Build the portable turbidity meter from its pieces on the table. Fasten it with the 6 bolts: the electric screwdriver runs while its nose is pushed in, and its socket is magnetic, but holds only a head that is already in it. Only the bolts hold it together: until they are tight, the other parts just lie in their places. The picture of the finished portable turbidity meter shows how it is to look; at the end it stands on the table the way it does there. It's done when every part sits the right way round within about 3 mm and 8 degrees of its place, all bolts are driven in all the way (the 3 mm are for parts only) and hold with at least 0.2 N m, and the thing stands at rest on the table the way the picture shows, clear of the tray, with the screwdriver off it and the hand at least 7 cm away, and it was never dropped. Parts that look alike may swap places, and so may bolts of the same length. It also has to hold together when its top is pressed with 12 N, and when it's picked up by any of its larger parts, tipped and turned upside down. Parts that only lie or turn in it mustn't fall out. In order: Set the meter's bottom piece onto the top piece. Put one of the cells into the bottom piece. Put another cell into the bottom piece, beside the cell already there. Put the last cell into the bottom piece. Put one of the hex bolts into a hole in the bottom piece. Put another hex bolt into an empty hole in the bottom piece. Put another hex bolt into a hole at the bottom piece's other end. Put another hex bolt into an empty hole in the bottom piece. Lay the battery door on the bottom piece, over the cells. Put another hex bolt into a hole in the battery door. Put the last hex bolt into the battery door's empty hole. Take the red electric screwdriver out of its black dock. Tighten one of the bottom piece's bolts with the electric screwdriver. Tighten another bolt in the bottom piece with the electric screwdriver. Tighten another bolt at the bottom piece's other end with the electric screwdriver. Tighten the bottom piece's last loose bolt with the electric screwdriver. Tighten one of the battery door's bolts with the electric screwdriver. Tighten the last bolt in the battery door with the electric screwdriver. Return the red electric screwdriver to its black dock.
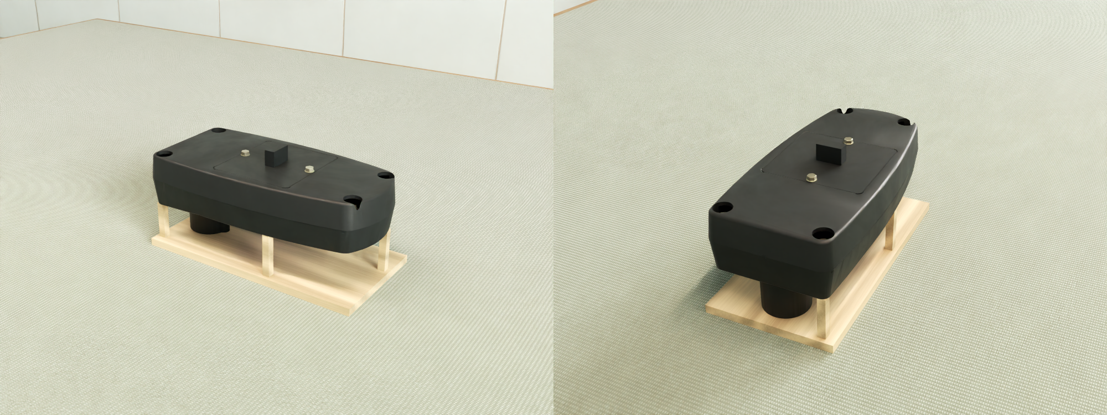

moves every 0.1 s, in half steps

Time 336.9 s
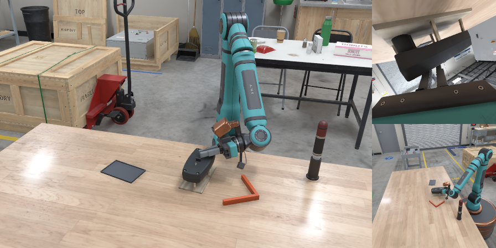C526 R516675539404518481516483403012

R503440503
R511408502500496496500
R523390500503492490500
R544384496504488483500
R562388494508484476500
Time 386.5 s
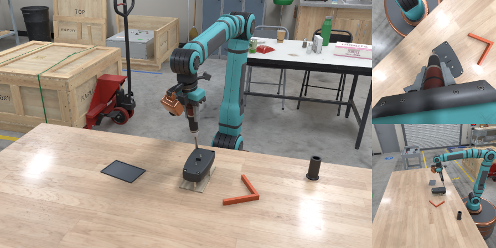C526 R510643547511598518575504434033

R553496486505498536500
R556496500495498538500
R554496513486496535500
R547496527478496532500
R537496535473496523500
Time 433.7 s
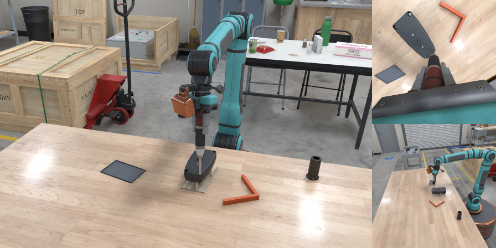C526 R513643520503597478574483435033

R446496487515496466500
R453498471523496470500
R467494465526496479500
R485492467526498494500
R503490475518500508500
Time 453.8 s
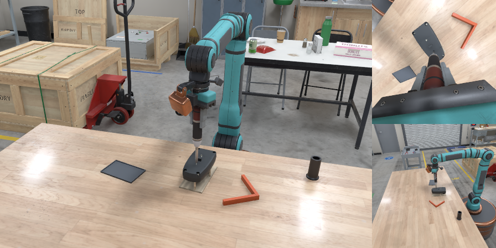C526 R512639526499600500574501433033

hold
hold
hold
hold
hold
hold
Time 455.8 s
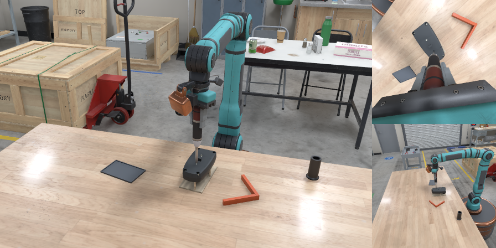C526 R512639526499600500574501433033

hold
hold
hold
hold
hold
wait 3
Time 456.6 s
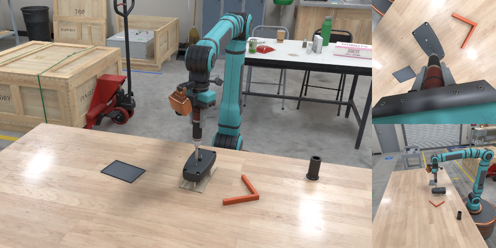C526 R512639526499600500574501433033

hold
hold
hold
hold
hold
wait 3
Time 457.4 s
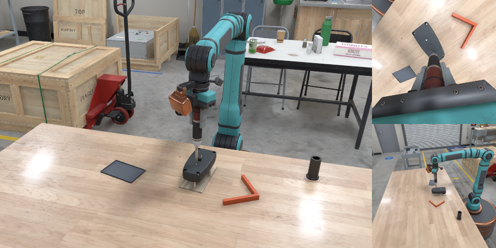C526 R512639526499600500574501433033

hold
hold
hold
hold
hold
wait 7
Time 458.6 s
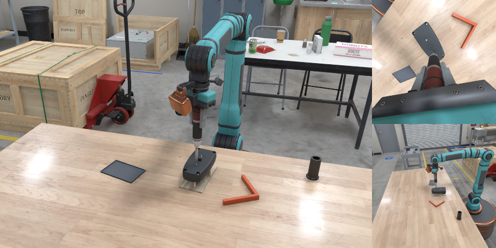C526 R512639526499600500574501433033

R501498502
R501500502
R501502502
R501502502
R501502502
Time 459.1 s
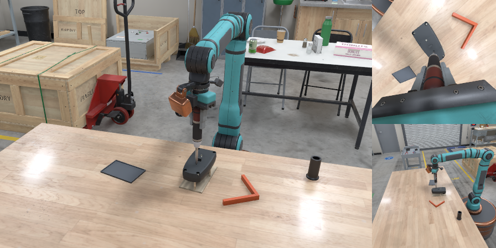C526 R512640526499600500574501433033

R501504502
R501506502
R501508502
R501508502
R501508502
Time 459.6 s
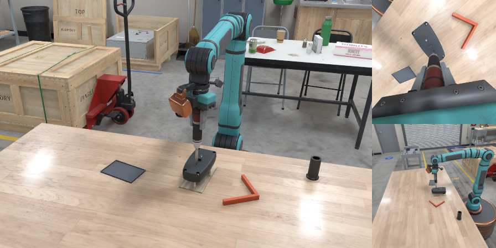C526 R512640526499600500574501433033

hold
R501506502
R501506502
R501508502
hold
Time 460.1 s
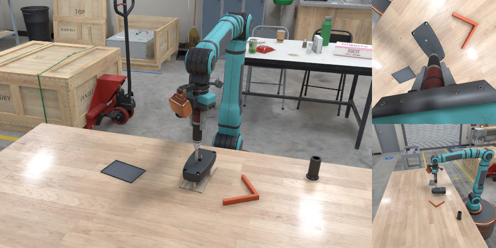C526 R512641526499600500574501433033

hold
R501508502
hold
R501508502
R500510500
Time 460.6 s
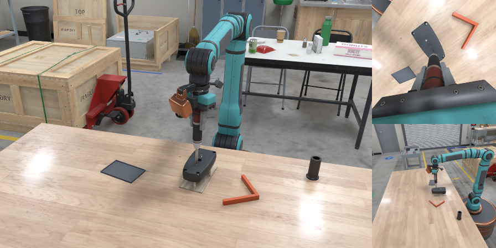C526 R512641526499600500574501433033

hold
hold
R501510502
R501510502
R501512502
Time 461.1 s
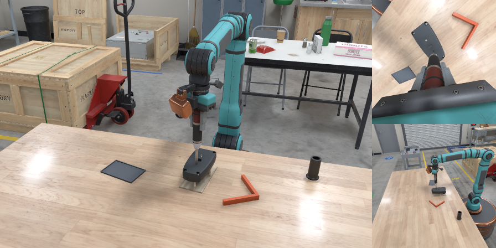C526 R512641526499600500574501433033

hold
hold
R501512502
R501514502
hold
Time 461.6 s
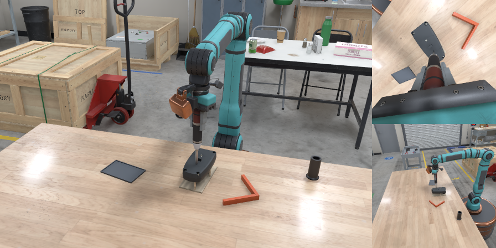C526 R512641526499600500574501433033

hold
R500514500
hold
hold
hold
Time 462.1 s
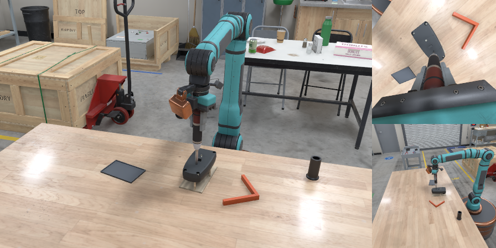C526 R512642526499600500574501433033

hold
hold
hold
hold
hold
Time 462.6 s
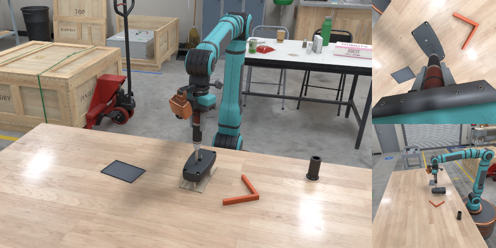C526 R512642526499600500575501434033

R501512502500502500500
hold
hold
hold
hold
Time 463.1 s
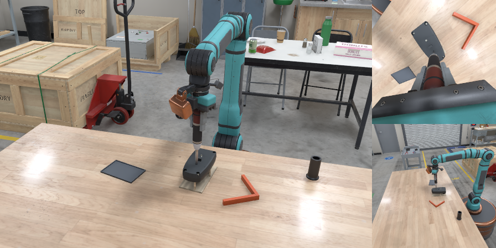C526 R512642526499600500575501433033

hold
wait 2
R501510504498500501500
R506504517489500504500
R512498532478500509500
R516496543468500512500
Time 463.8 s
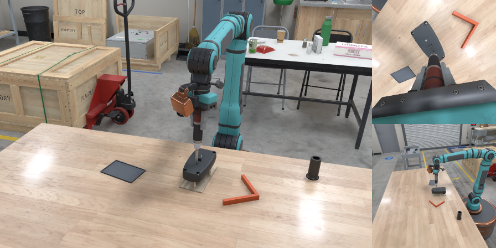C526 R513642528496600493575498433033

R519494549466500513500
R519496549467500515500
R519500544471500513500
R515498533
R508494521
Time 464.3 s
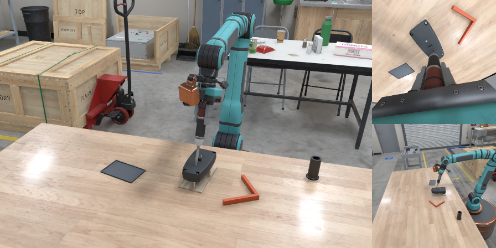C526 R516642536488595472575491435033

R501490502506500498500
R495486487516500492500
R488482468524500489500
R482480458529500487500
R480480452535500485500
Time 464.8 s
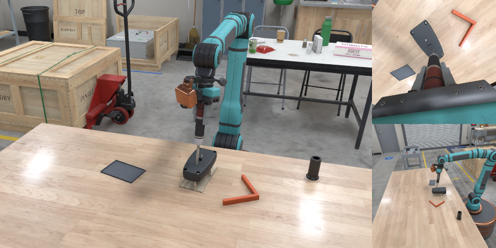C526 R515640532494599485575495434033

R478484453535500485500
R485488465
R491492482513500495500
hold
hold
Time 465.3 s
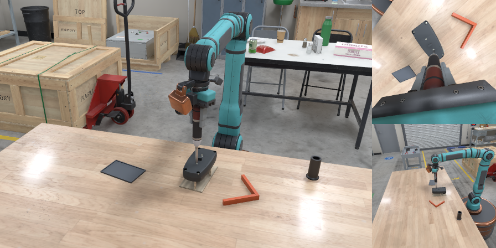C526 R512638526499600499575500433033

hold
hold
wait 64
R501494502
R503482507
R506468515
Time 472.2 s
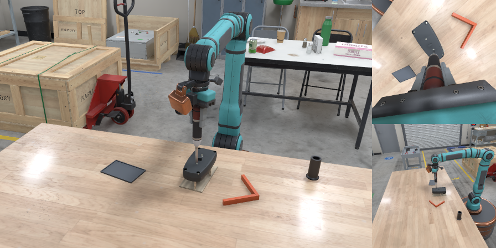C526 R512638526499600499575500433033

R513460534
R518464553
R522476562502500499500
R519490561
R516502547
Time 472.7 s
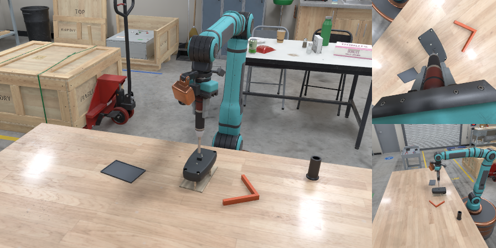C526 R515633535499600499575500433033

R510510531
R507510519
hold
hold
hold
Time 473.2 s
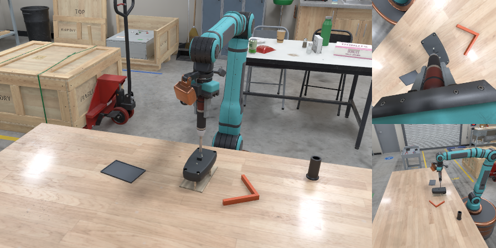C526 R516635539499600500575500433033

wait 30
R504500505
R505504507
R505508509
R507508508
R507508506
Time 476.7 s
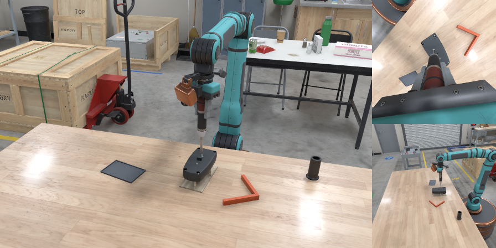C526 R517637540499600500575500433033

R507508506
R504506505
R501506504
R501504502
R501504502
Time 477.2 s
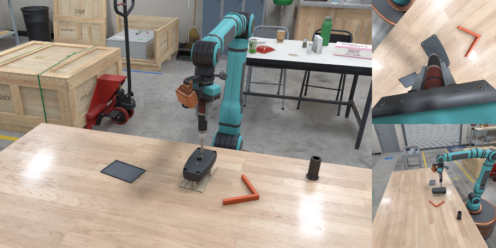C526 R518639540499600500575500433033

hold
R504498499
R503498497
R505498496
R505498496
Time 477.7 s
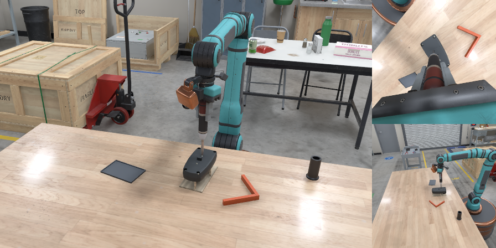C526 R518639540499600500574501433033

hold
R502496499
R501494502
hold
R500494504
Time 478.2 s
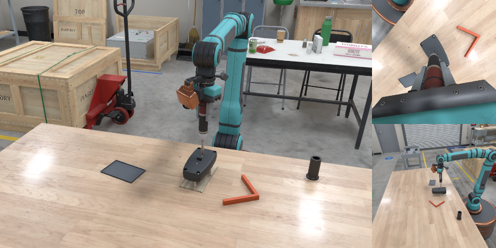C526 R518639539499600500575501433033

hold
hold
hold
hold
hold
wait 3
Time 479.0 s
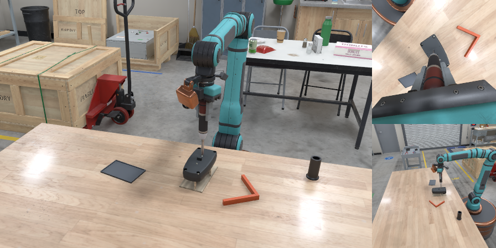C526 R518639540499600500575500433033

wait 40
R499494503
R500494504
R498494505
hold
R500498504
hold
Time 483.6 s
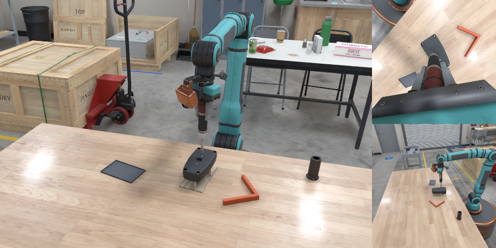C526 R518639540500600500575500433033

R501500504
R501500502
R501500502
hold
hold
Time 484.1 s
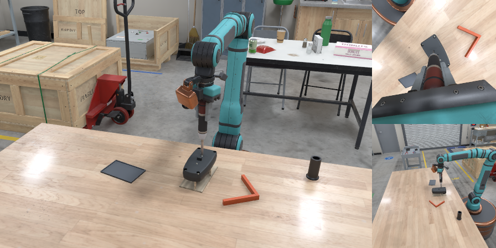C526 R518639540500600500575500433033

hold
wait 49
R502498499
hold
hold
R502498499
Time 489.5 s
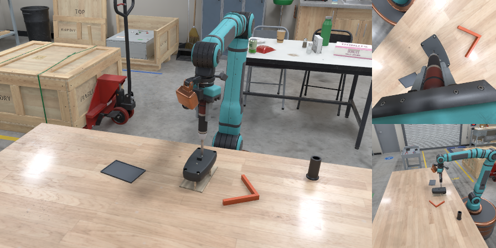C526 R518639540499600500575501433033

R504498499
hold
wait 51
R501496502
R501498502
R499500503
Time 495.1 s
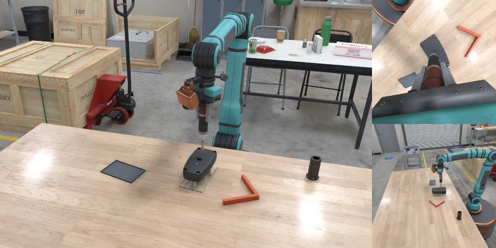C526 R518640539499600500575500433033

R501502502
R501504502
R501506502
R501508502
R501508502
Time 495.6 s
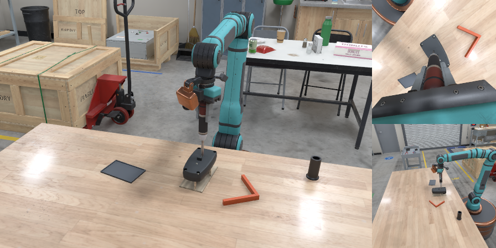C526 R518640540499600500575500433033

R501508502
R501508502
hold
hold
R501506502
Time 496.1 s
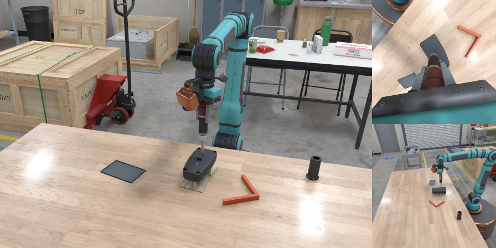C526 R518641540499600500575500433033

R501508502
hold
R501508502
hold
R501508502
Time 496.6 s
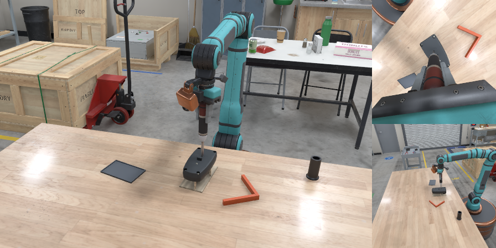C526 R518641540499600500575500433033

R501510502
hold
R501510502
hold
R501512502
